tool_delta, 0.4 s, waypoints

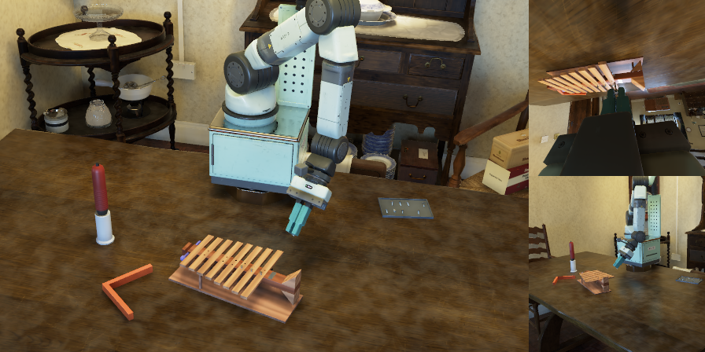R 106 941 1323, -38 74 -56, 87 8 -49, 6. Camera 1072, 2 51 86, 100 -4 0

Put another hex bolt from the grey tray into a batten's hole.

R457485565521466520494
